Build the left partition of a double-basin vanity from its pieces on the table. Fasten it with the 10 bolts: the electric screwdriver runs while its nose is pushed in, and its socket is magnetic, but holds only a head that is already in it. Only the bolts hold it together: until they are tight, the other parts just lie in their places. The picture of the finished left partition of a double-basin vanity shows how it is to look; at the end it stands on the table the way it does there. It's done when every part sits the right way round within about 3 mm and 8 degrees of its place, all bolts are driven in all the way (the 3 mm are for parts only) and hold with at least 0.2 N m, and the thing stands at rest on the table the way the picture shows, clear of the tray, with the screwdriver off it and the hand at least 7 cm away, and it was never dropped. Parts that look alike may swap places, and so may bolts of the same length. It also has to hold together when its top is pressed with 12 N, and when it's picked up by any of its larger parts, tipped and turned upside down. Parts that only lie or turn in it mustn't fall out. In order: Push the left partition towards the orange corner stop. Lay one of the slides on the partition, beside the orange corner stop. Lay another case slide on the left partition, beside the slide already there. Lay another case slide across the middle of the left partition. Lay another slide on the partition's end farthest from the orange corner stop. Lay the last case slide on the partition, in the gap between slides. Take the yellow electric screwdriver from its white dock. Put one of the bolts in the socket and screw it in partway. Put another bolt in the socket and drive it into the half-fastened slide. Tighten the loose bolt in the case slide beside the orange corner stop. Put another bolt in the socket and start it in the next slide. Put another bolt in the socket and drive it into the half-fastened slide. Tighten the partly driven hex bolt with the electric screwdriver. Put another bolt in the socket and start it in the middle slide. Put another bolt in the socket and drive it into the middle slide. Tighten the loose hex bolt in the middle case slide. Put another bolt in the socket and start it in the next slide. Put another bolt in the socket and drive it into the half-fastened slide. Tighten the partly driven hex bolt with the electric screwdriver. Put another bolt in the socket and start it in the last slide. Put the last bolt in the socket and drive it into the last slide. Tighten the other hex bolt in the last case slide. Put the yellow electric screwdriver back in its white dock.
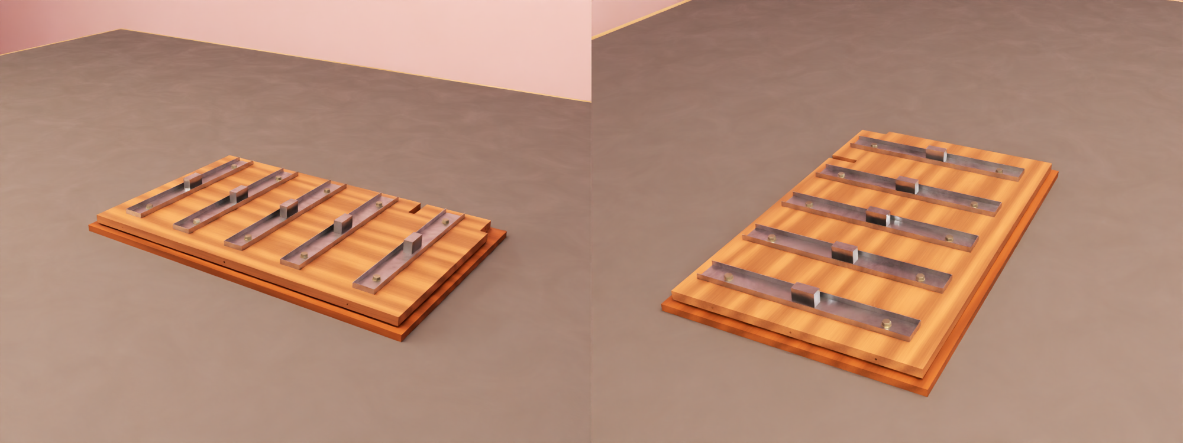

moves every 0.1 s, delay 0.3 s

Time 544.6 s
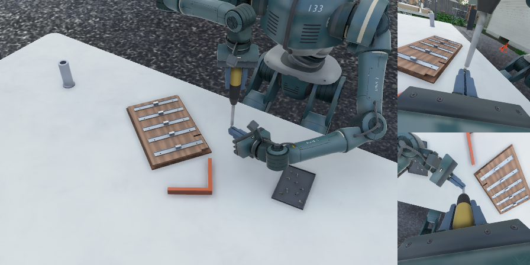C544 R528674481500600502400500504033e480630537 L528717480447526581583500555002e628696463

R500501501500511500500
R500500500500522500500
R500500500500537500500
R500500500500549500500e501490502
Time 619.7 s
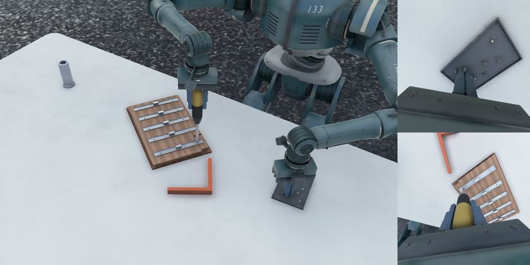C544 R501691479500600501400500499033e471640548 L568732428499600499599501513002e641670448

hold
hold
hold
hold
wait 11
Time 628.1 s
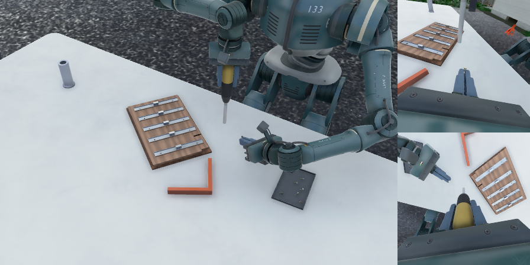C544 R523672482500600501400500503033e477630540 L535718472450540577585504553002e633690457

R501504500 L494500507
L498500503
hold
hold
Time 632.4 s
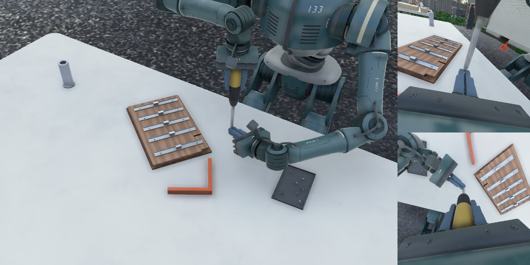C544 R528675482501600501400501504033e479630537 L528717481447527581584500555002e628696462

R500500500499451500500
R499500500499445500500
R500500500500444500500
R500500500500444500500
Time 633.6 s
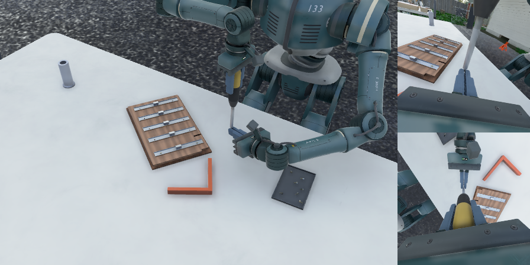C544 R527676481500600501428501431032e479633537 L528717481448528581584500555002e628696462

R501501501500539500500
R500500500500523500500 L500500500501500500500
hold
R500499500500501500500
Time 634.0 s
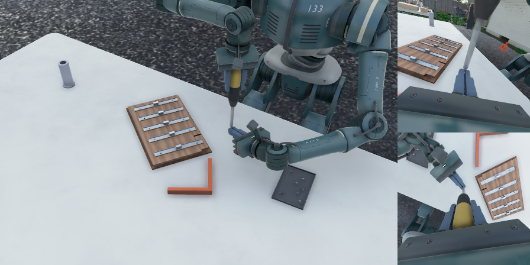C544 R528676482500600501400500491032e479631537 L528717481448527581584500554002e627696462

hold
hold
hold
hold
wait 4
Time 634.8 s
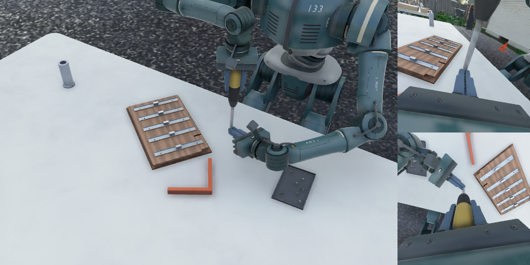C544 R528676482500600501400500504033e479630537 L528717481448527581584500555001e627696462

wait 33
L500500500500500500514
L500500500500500500511
hold
hold
R500498500 L502499499
R499496501 L504498495
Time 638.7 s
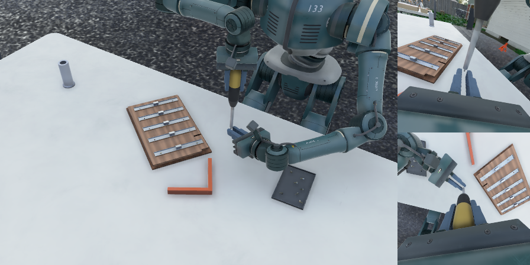C544 R528676482500600501400500504032e479630537 L528717481448527581584500555012e627696462

R495495503 L508497489500498496500
R488497505 L513497483502496489500
R482500508 L516497482504494480500
R476503510 L518499484507490471500
R473504511 L518500487508486464496
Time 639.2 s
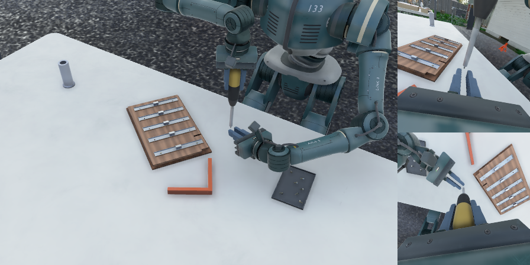C544 R527675482500600501400500504033e479630538 L530716478447528580583498555012e629695461

R472504512 L518501488508484462500
R473504512 L517501489507482463500e514474486
R473504511 L517502489507480463500
R473504511 L518503489506478464500
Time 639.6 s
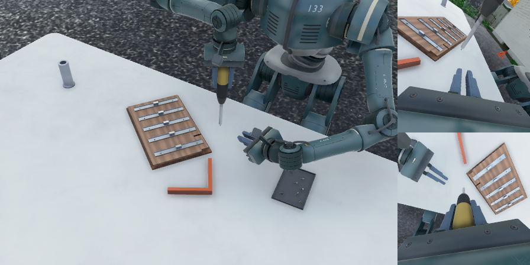C544 R518676486500600501400500504033e474632545 L537716472449541576567463564007e635688456

R473505512 L518503488506477465500
R474506512e491503522 L518502488505475466500
R475507511 L518502488504473467500
R479509509 L518502489503472469500
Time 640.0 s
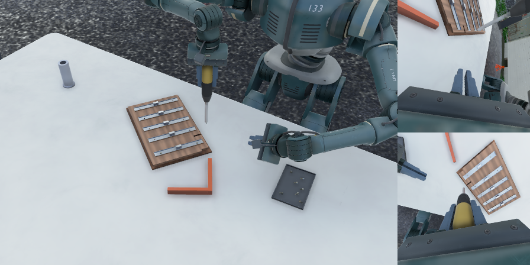C544 R506678491501600501400500504033e469634554 L545717467455559567519433571007e641678451

R485513506 L518502489503470470500
R492513503 L518502488503469471500
R497510501 L519502488502468472500
R499505500 L518502488500467473500
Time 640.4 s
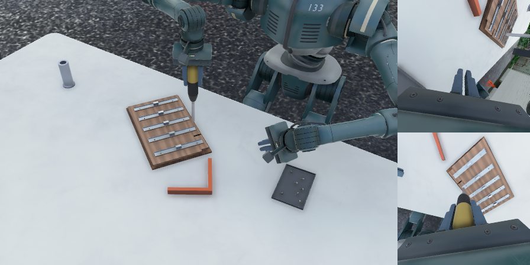C544 R496682495501600501400501504033e465636562 L553717463463574556460433562007e645669448

L518502488499465475500
L517503488498464477500
L518504487498463478500
L517503487497463480500
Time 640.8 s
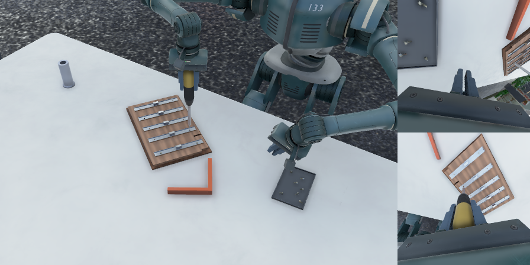C544 R494686496500600501400500504032e465639564 L560718458472586543415457531007e649662447

L517503488495462481500
L518503488494461483500
L519504488494461485500
L519504488493461487500
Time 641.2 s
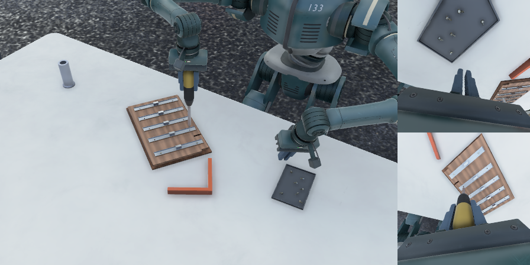C544 R494686496501600501400500504032e465639564 L567719453482594528403486482007e651657447

L517505488491461488500e501492499
Re500498500 L515509490491465490500
L511516492493474494500e499502500
L507518496496484497500
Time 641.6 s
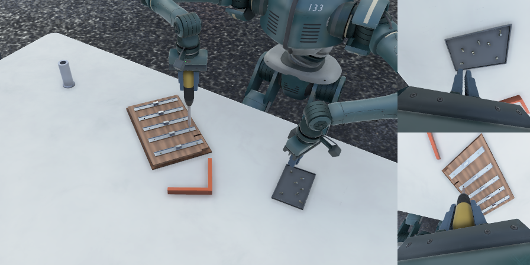C544 R494686496501600501400500504032e465639564 L574720448492599511426502433007e653654447

L504517499
L500508499
hold
hold
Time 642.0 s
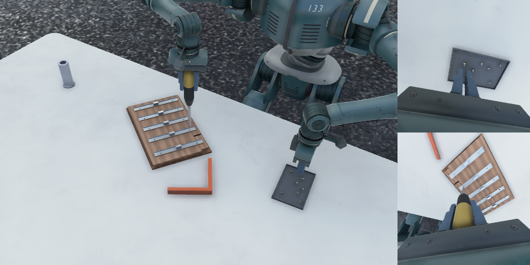C544 R494687496501600501400500504032e465639564 L579726445500600500457500410007e653654447

hold
hold
hold
hold
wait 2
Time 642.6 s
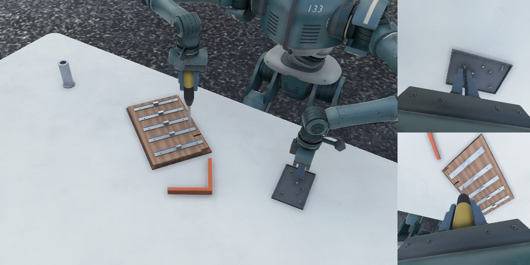C544 R494686496501600501400500504032e465639564 L579728445500600500458500409007e653655447

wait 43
R501501499
R501503498
R501504498
R500504499
R500505499
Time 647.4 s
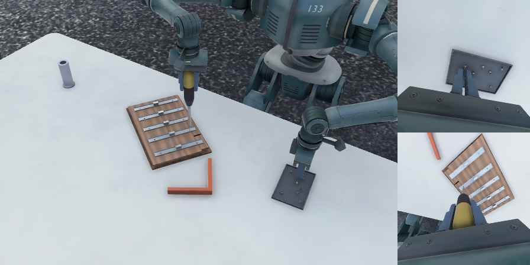C544 R494687495501600501400500504032e465639564 L579728445500600500458500409007e653655447

R500505500
R500505500
R500503500
R500502500
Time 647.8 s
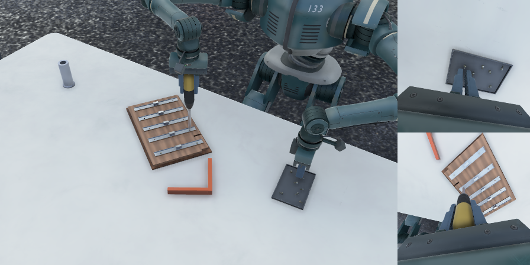C544 R494689495501600501400500504032e465640563 L579728445500600500458500409007e653655447

R500501500
R500501500
hold
R500500500
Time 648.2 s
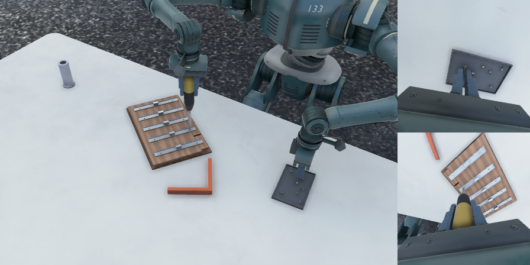C544 R494691495501600501400500504032e465641563 L579728445500600500458500409007e653655447

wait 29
L500501500500499500500
R500501500 L500502500500496500500
R500503500 L500503499500494500500
R500504500 L500503499500495500500
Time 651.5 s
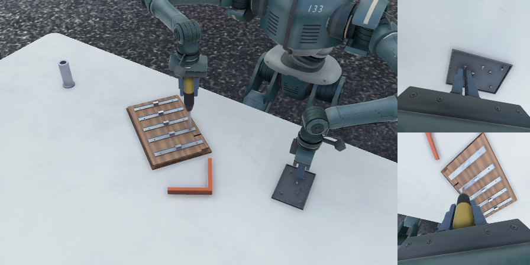C544 R494691495500600501400500504032e465641563 L579728445500600500458500409007e653655447

R500505500
hold
hold
hold
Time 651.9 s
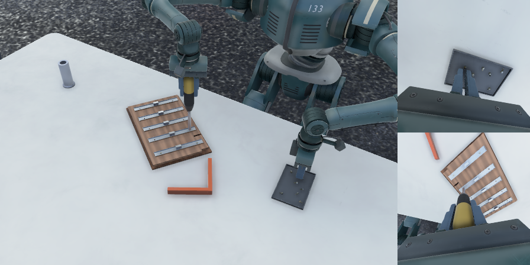C544 R494692495500600501400500504032e465641563 L579729444500600500464500407007e652655447

hold
L500501500
L500503500
L500505500
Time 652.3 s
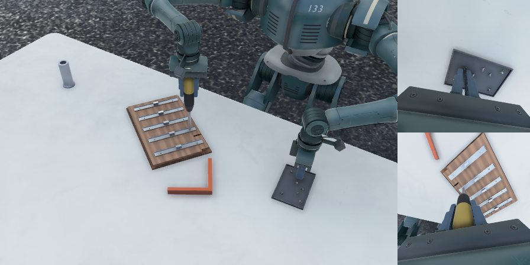C544 R494692495500600501400500504032e465641563 L579730444500600500464500407007e652655447

L499505500
L499505500
L499504500
L500503499
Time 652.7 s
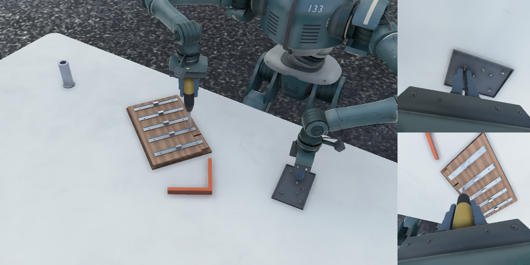C544 R494692495500600501400500504032e465641563 L579731444500600500464500407007e652656447

L500502500
hold
L500501500500500500493
R500500500
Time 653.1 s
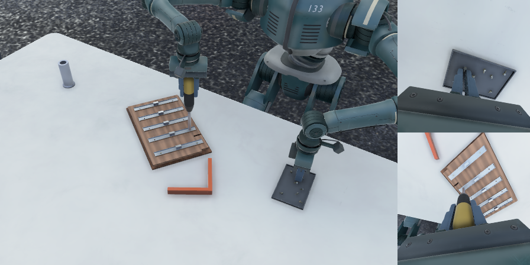C544 R494692495500600501400500504032e465641563 L579732444500600500464500407007e652657447

R500499500
R500499500
hold
hold
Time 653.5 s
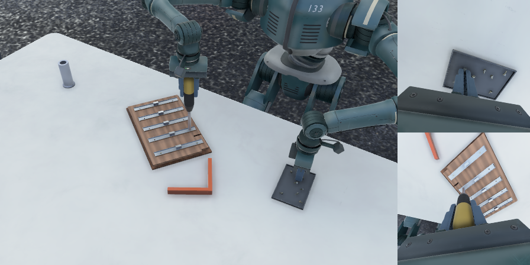C544 R494692495500600501400500504032e465641563 L579732444500600500464500407002e652657447

L500501500500500500500
hold
hold
hold
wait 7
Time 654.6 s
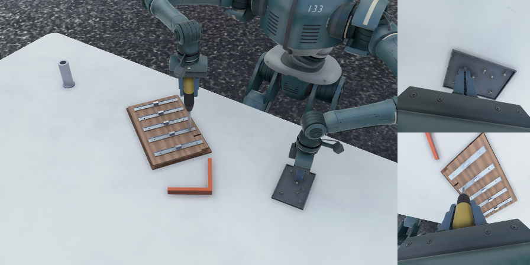C544 R494692495500600501400500504032e465641563 L579732444500600500464500407002e652657447

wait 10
R500499500500499500500
R500499500500498500500
R500498500500497500500
R500498500500497500500
R500497500500498500500
R500496499500498500500
R500495499
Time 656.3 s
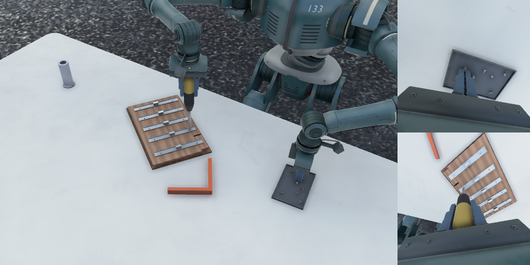C544 R494692495500600501400500501032e465641563 L579732444500600500464500407002e652657447

hold
R501498500
hold
hold
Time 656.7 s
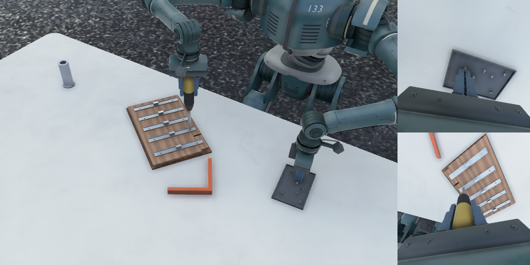C544 R494691495500600501400500498032e465641563 L579732444500600500464500407002e652657447

hold
hold
hold
hold
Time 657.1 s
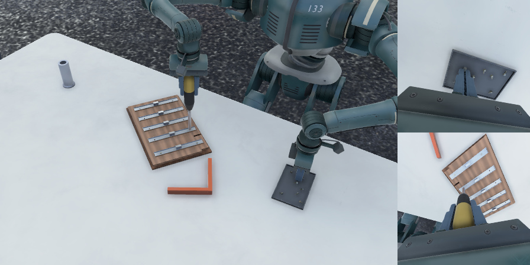C544 R494690495500600501400500498032e465641563 L579732444500600500464500407002e652657447

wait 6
R500497500 L500499500
R500495500 L500494499
R500490499 L499487500501503501500
R502485499 L496479502502509502500
R506482498 L492476505505518504500
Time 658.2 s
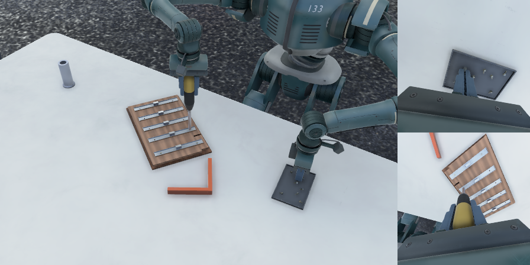C544 R494690495500600501400500498032e465641563 L579732444500600500464500407002e652657447

R512482496500501500500e504488492 L487479509507529507500
R518482494 L484485512509536509500
R521484492500501500500 L482489513508539512500
R523487492500501500500 L482491513507540514500e496502500
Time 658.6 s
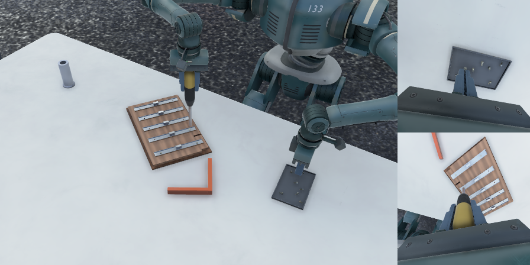C544 R495685494500600501400500498032e465639562 L577725445497600503452502412002e653654447

R524489492 L482493513506540516500
R525489492500501500500 L481492513506539518500
R525490491 L482494513505538519500
R525489490500502500500 L481493512503538521500
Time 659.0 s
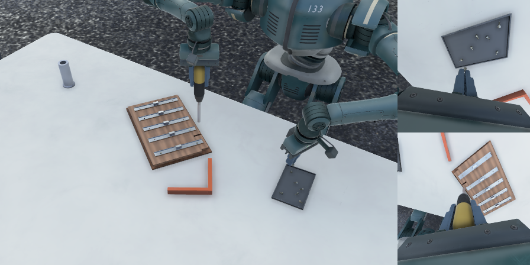C544 R503679491500600501400500500032e468634556 L571720450488597519414499450002e652655446

R526490491 L482494513502537523500
R527490492 L482495513501536524500
R527491492499501500500 L482496513500535526500
R525493492 L482496513499534527500
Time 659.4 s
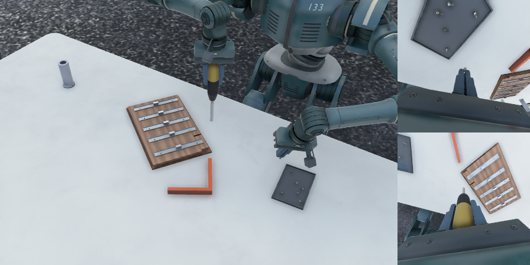C544 R514675488500600502400500502032e472630548 L563717455478591535403475502002e649658447

R520497492500501500500 L482497513498532529500
R514501494 L482498513498531530500
R506503497 L482499512497530531500
R501503500 L482499512496529533500
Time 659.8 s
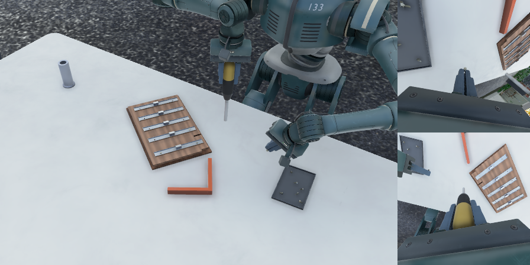C544 R524672484500600501400500503032e477628541 L556715460468581549430445546002e647665447

R500502501 L482500512495527534500
L482502512494525535500
R500499500 L482502512493523536500
L482502512493521537500
